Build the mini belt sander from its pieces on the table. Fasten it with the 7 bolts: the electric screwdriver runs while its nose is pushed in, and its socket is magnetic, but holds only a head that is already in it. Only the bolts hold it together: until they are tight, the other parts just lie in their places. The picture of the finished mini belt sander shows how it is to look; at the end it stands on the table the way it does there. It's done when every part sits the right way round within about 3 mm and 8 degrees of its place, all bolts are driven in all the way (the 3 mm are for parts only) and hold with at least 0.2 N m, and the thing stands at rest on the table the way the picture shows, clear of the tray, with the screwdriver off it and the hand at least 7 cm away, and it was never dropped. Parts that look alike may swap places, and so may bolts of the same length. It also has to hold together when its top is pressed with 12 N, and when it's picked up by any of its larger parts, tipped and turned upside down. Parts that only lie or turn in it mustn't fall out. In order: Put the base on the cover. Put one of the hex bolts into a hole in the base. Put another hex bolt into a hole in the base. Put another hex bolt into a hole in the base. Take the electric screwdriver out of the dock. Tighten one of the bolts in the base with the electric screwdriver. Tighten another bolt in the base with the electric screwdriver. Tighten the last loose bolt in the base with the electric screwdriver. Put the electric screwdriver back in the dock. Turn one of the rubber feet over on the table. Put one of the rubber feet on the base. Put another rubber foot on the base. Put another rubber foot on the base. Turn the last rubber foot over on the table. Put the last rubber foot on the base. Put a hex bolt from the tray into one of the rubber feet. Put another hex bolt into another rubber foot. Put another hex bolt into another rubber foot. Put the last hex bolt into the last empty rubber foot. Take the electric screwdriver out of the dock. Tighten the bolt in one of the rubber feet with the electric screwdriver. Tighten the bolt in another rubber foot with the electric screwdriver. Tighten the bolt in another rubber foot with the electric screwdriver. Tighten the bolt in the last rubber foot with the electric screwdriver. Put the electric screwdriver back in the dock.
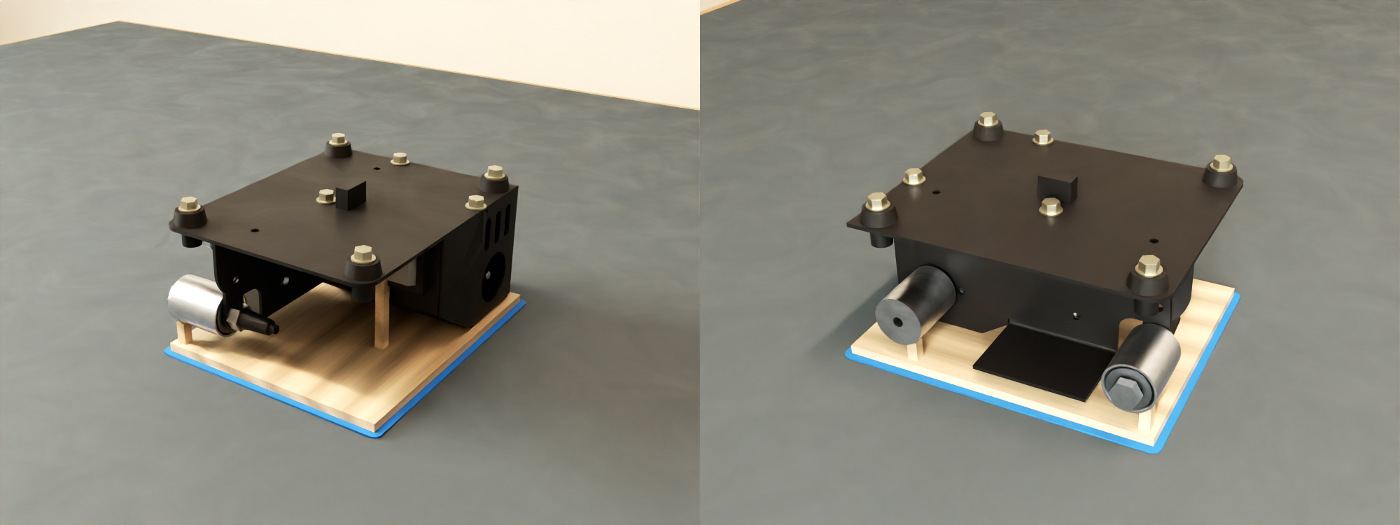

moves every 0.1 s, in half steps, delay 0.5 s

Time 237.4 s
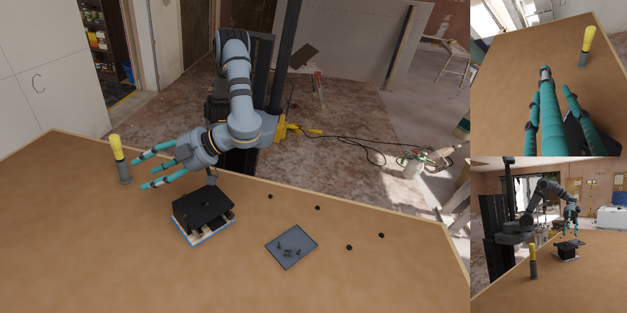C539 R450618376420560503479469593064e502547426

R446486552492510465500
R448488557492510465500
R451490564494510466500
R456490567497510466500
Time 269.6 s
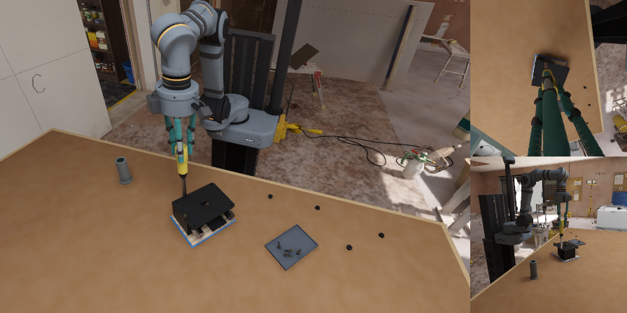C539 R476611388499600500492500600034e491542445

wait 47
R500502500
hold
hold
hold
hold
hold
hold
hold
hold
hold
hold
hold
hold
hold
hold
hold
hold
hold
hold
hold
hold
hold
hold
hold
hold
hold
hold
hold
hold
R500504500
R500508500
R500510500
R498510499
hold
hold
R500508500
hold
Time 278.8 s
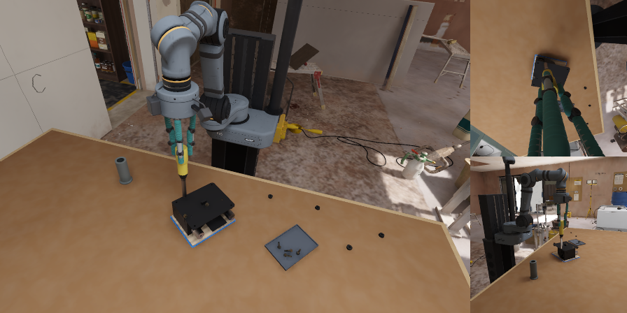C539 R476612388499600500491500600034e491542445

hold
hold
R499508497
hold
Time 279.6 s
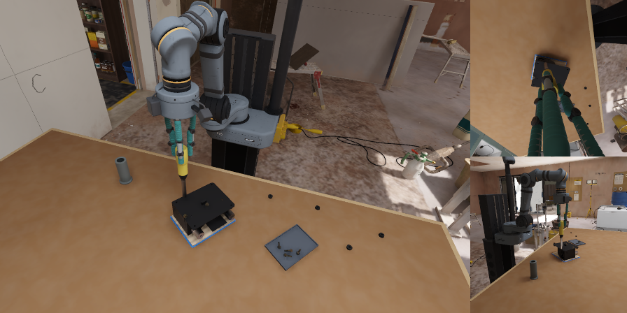C539 R476613388499600500491500600034e491542445

R498508499
R500508500
R500508500
R500508500
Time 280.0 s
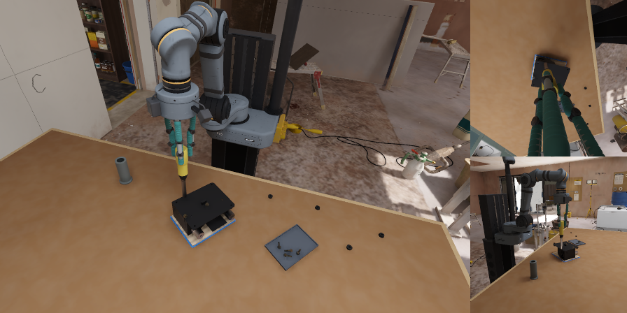C539 R476613388500600500491500600034e491542445

hold
hold
hold
hold
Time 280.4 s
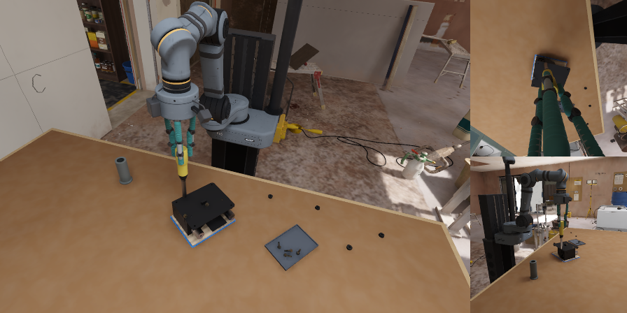C539 R476613388500600500491500600034e491542445

hold
hold
hold
hold
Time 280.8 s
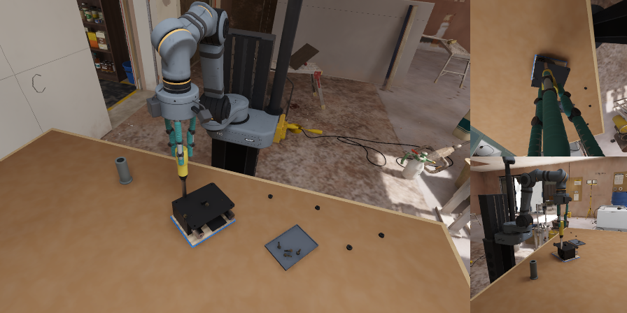C539 R476614388500600499491500600034e491542445

hold
hold
hold
hold
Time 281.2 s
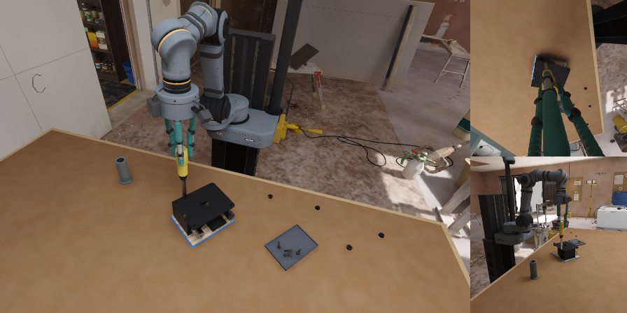C539 R476614388500600500491500600034e491542445

hold
hold
hold
hold
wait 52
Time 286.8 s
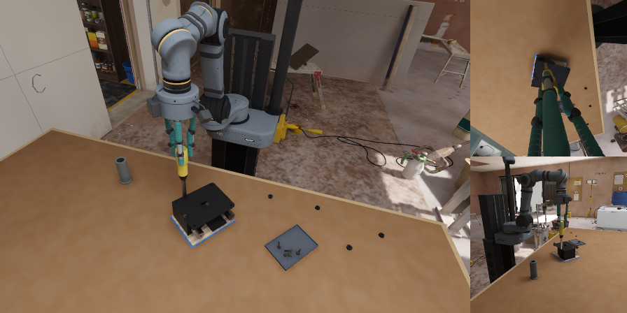C539 R476614388499600499492500600034e491542445

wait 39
R500498500
R500488500
R507472495502502501500
R519454488503506499500
R539456477504514500500
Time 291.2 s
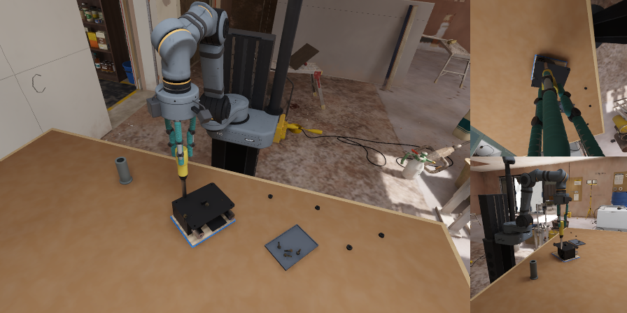C539 R476614388499600499492500600034e491542445

R555472465506520501500
R561486459506522501500
R557492462504520500500
R545496471504516500500
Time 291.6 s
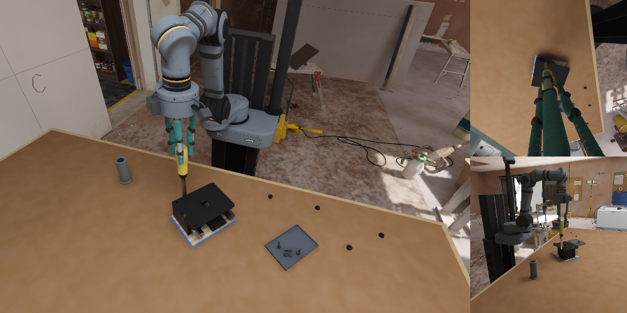C539 R477609387499600501493499600034e492542443

R535500479503512499500
R521506487
R509508493500502500500
R501506498
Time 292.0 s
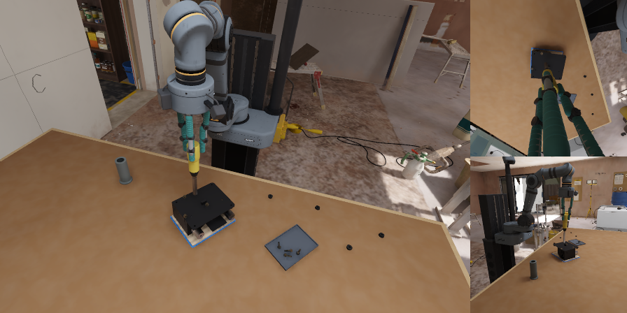C539 R487604381499600505505495600034e495544434

hold
hold
hold
hold
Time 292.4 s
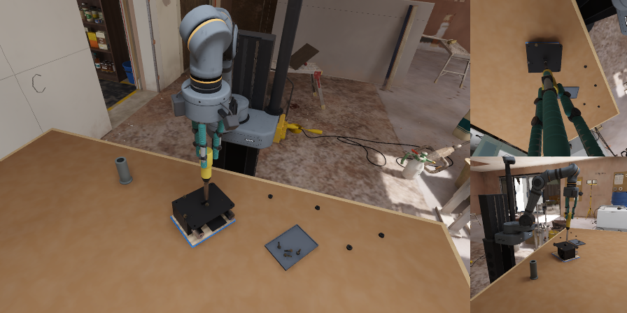C539 R495604376500600507514493599034e499546427

hold
hold
hold
hold
hold
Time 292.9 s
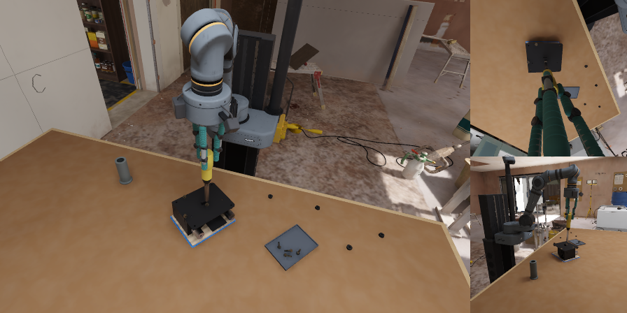C539 R495605376500600507514493599034e499546427

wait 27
R501502503
R501508503
R501512503
R502512501
R502510501
R501508503
R501508503
R501506503
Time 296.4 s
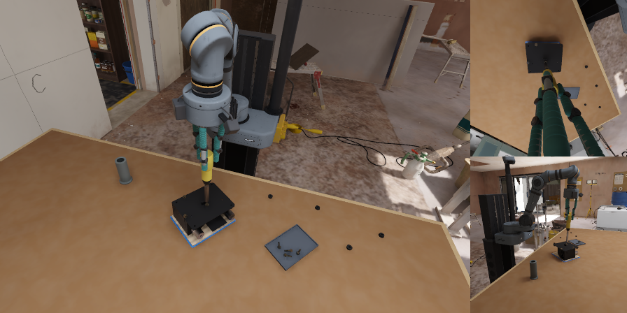C539 R495607376500600507514493599034e499546428

R500504500
R500502500
R500502500
R499502502
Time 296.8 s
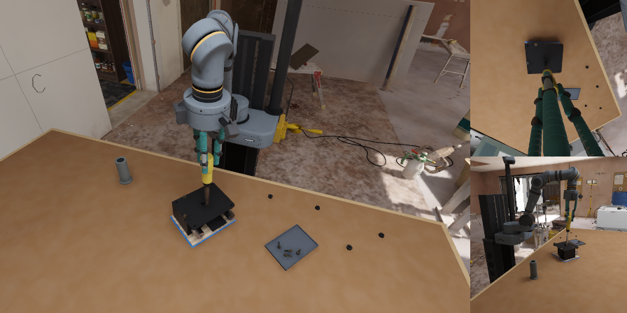C539 R495609376500600507514493599034e499545428

hold
R500500500
hold
hold
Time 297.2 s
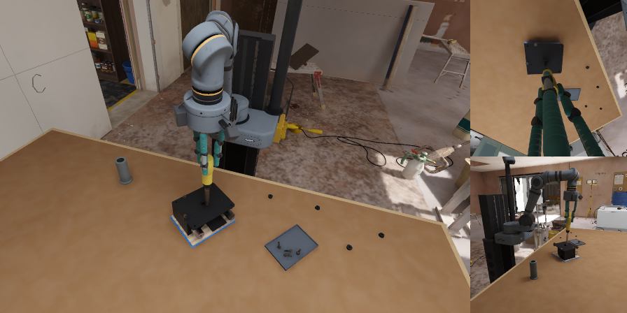C539 R495610376500600507514493599034e499545429

hold
Re512500500
hold
R502498501
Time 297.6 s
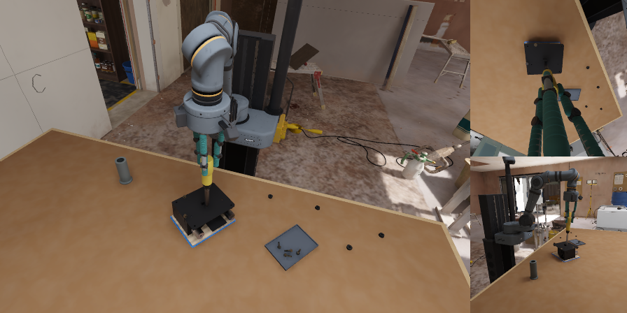C539 R495611376500600507514493599034e499545429

hold
hold
hold
hold
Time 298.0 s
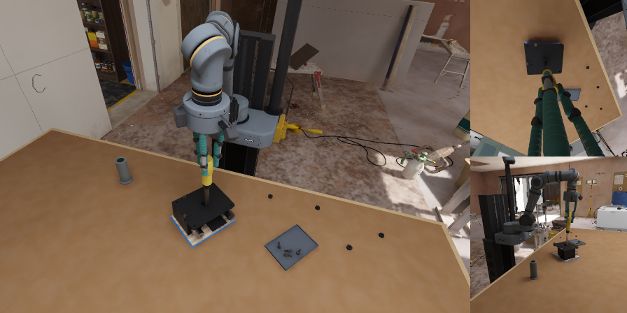C539 R495611376500600507514493599034e500545429

hold
hold
hold
hold
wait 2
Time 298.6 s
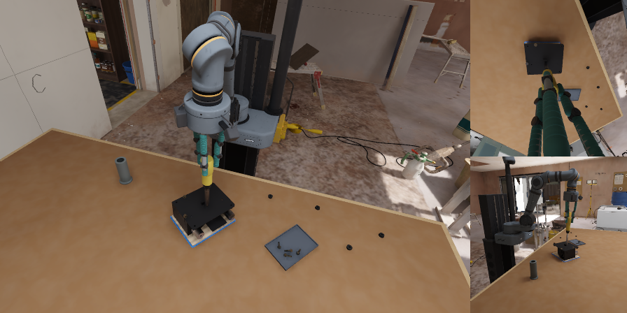C539 R495611376500600507514493599034e501545429

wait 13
R500498500
hold
hold
R500498500
R500500500
hold
R502502501
hold
hold
hold
hold
R500502500
hold
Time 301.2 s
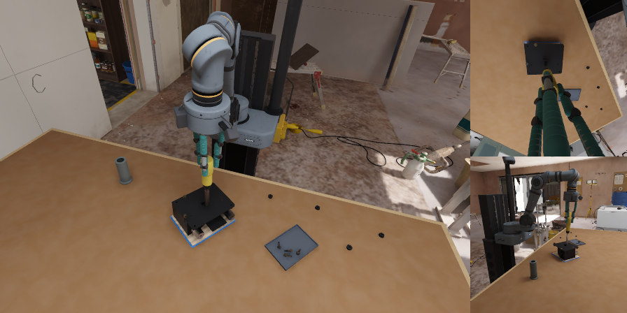C539 R495611376500600507514493599034e501545429

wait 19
R499502502
R500500504498500499500
R499500509496500500500
R500500512494500499500
R499500509494500499500
R499500509
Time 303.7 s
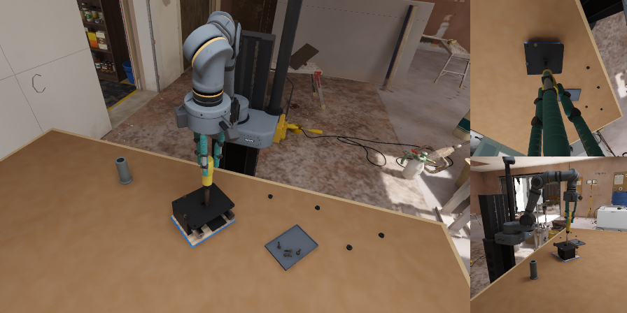C539 R495611376500600507514493599034e501545429

R500500507496500500500
R500502507
R501506503
R500508500
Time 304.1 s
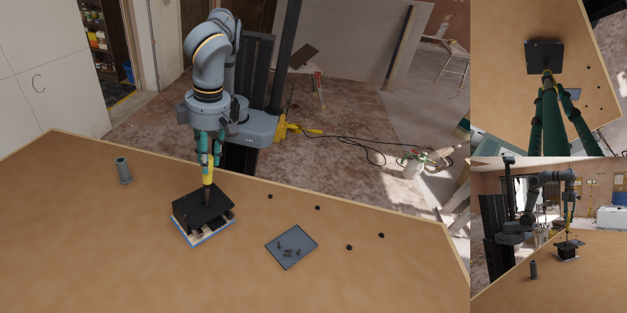C539 R495611378500600503514497599034e501544433

R500508500
R500508500
hold
hold
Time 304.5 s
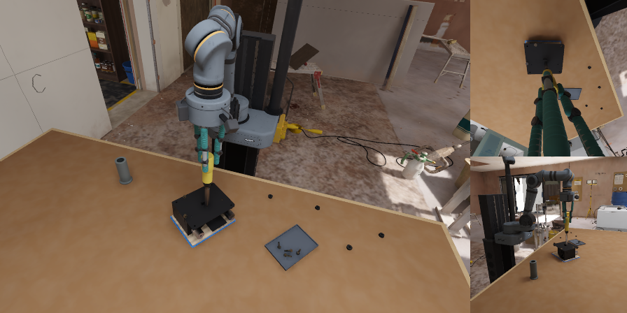C539 R495611380500600500514500599034e501543437

hold
R500508500
hold
hold
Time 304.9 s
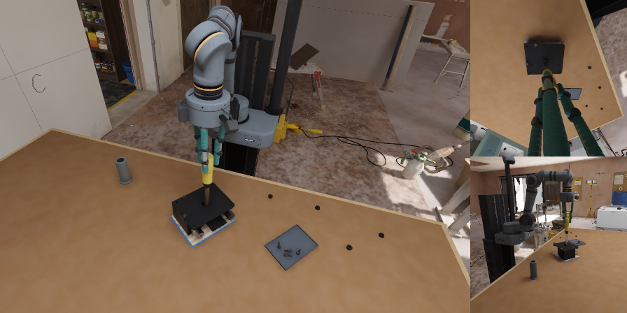C539 R495612380500600500514500599034e501543438

hold
R500508500
hold
hold
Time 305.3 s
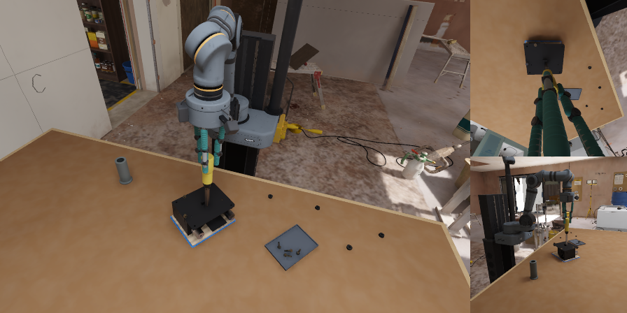C539 R495612380500600500514500599034e501543438

hold
R500508500
hold
hold
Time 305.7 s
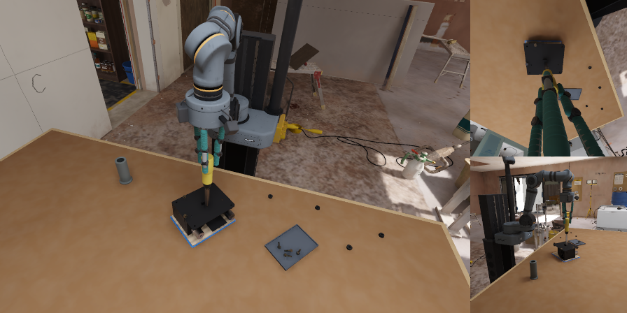C539 R495612380500600500514500599034e501543438

R500508500
hold
R500508500
hold
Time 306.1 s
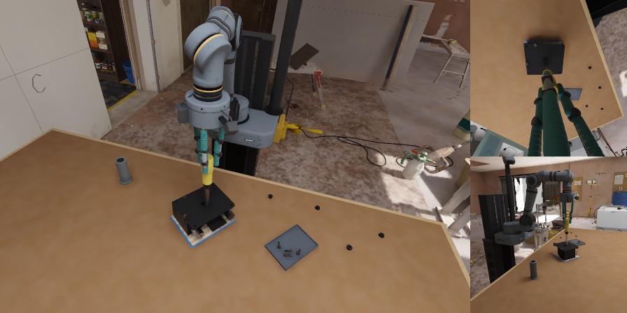C539 R495613380500600500514500599034e501543438

R500508500
hold
hold
R500508500
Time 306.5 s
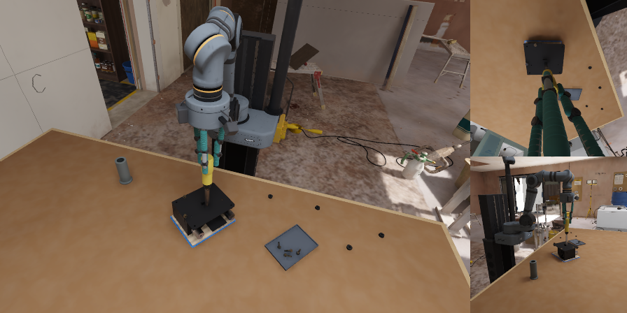C539 R495613380500600500514500599034e501543438

hold
R500508500
hold
hold
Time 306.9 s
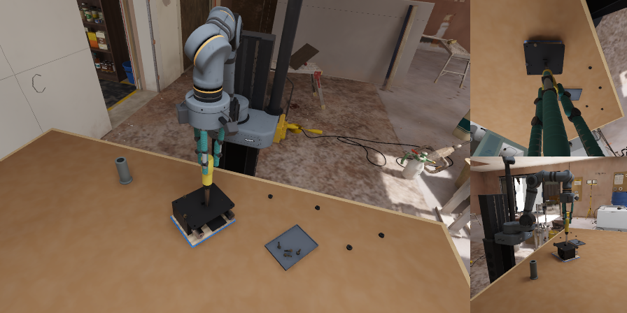C539 R495613380500600500514500599034e501543438

hold
hold
hold
hold
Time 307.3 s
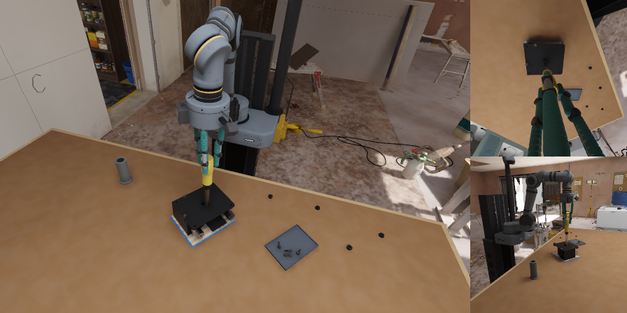C539 R495613380500600500514500599034e501543438

hold
hold
hold
hold
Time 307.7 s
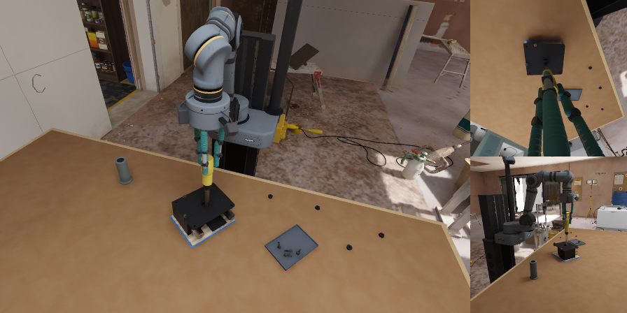C539 R495613380500600500514500599034e501543438

hold
hold
hold
hold
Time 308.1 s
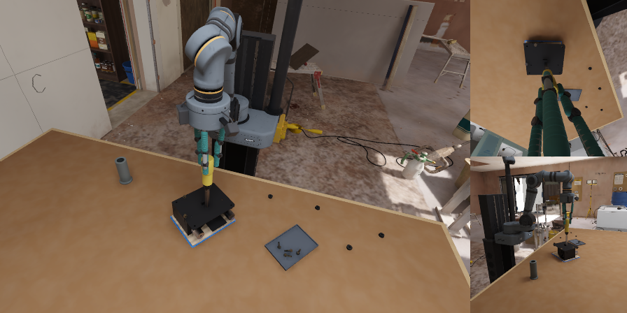C539 R495614380500600500513500599034e502543438

hold
hold
hold
hold
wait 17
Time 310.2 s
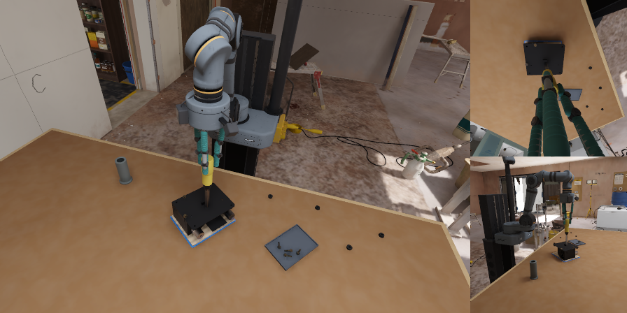C539 R495613380500600500514500599034e501543438

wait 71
R500502500
R498492499
R495478497
R492462493
R476454481
R457464466
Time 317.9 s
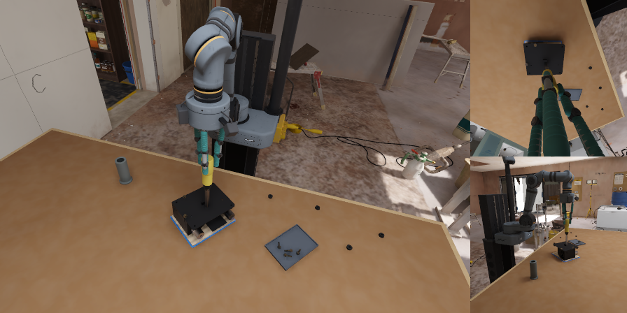C539 R495613380500600500514500599034e501543438

R446480457
R451492457
R460496465
R470500473
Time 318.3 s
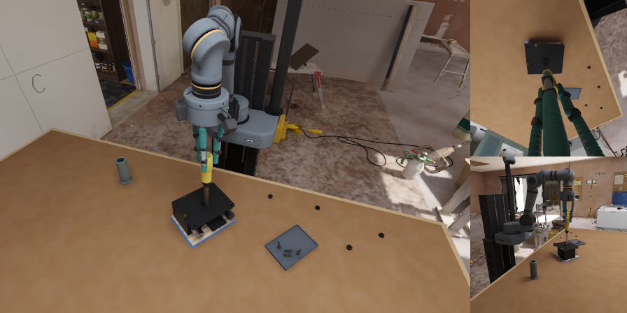C539 R494609379500600501514499599034e501543436

R480504483
R490506494
R498504499499500502500
hold
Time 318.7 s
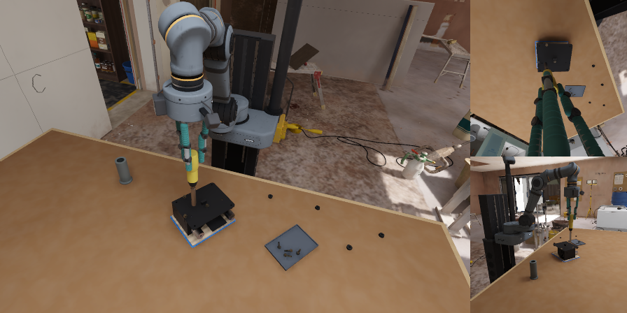C539 R484604371501600501514499599034e495547425

hold
hold
hold
hold
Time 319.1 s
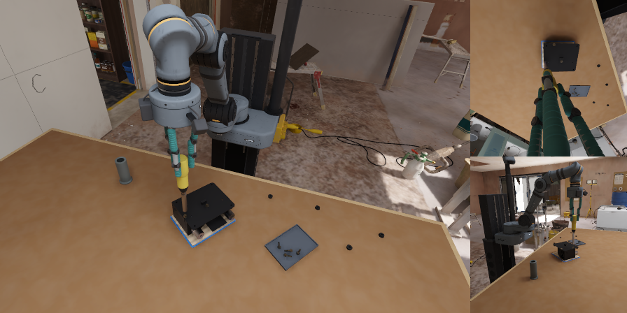C539 R479605367500600501514499599034e492550421

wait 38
R499504502
R499510502
R502512501
R502512501
R500510500
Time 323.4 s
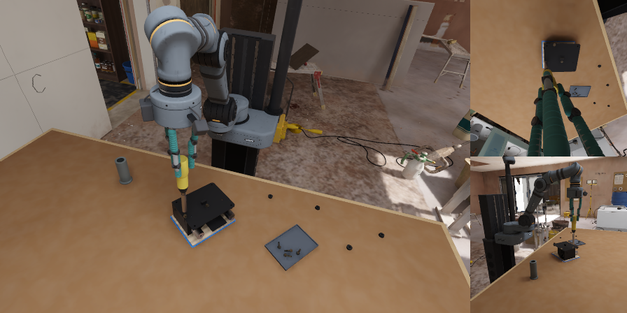C539 R480605367499600501514499599034e492550421

R500508500
R500506500
R500504500
R502504501
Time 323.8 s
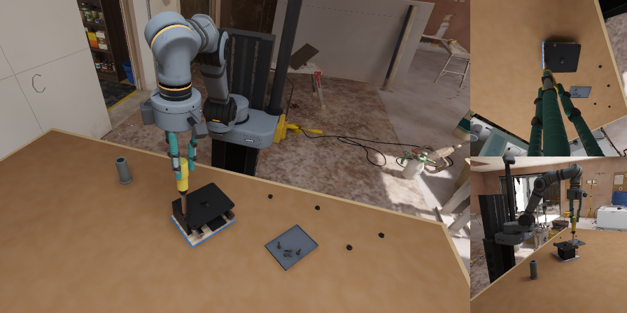C539 R480607367499600501514499599034e493549422

R502504501
R500502500
R499502502
hold
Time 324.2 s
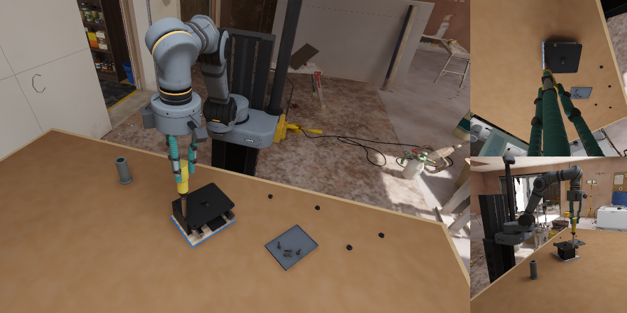C539 R480609367499600501514499599034e493549422

hold
hold
hold
Re511498497
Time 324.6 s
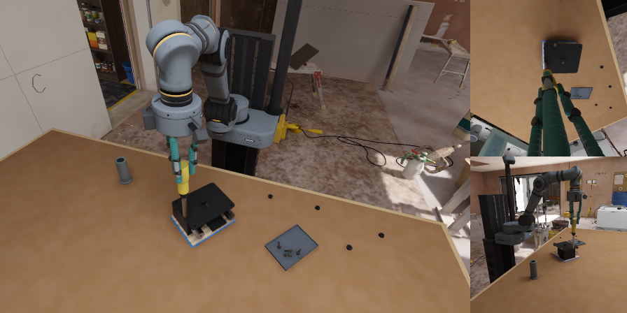C539 R480610367500600500514500599034e493549423

hold
hold
hold
hold
hold
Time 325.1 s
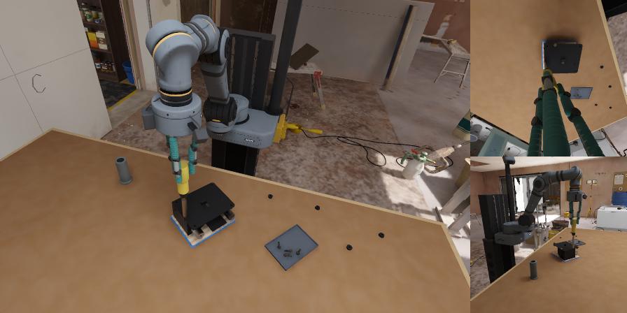C539 R480610367500600500514500599034e493549423

hold
hold
hold
hold
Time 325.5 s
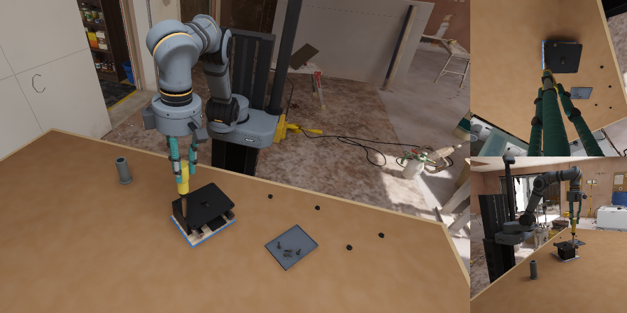C539 R480610367500600500514500599034e494548423

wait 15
R500494500
R501486498
R501480498
R502480501
R500482500
R501484498
R500488500
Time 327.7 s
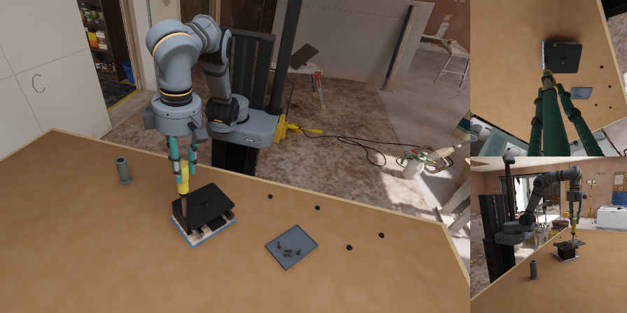C539 R480610367500600501514500599034e494548423

R499492502
R499494502
hold
hold
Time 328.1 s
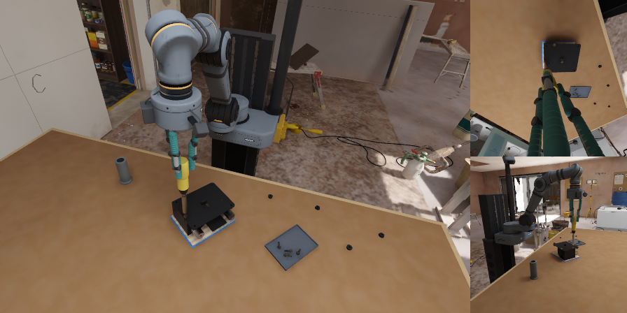C539 R480606367499600501514500599034e494549421

hold
hold
hold
hold
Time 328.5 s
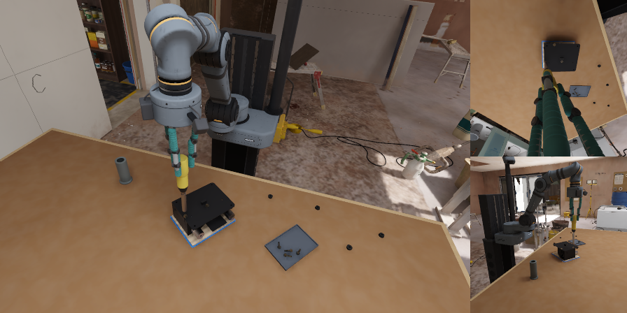C539 R480604367499600501514500599034e494549421

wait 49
R500502500
R500508500
R500512500
R500512500
R500510500
R500508500
R502508501
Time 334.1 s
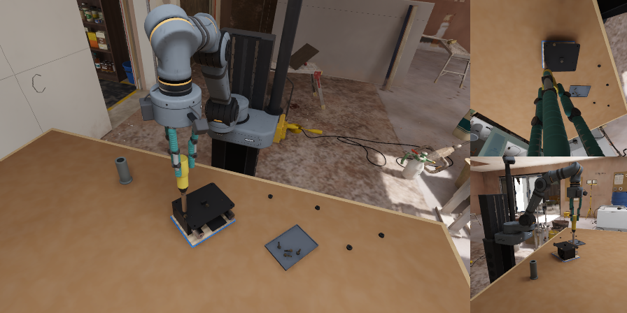C539 R480605367500600501514499599034e494549421

R500508500
R500506500
R500504500
R501502503
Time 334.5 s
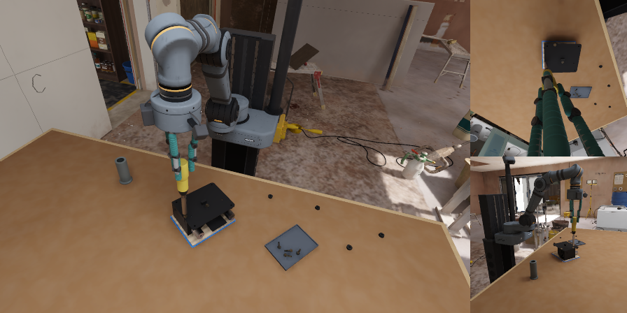C539 R480608367500600501514499599034e494549421

R501502503
R500502500
R500502500
R500502500
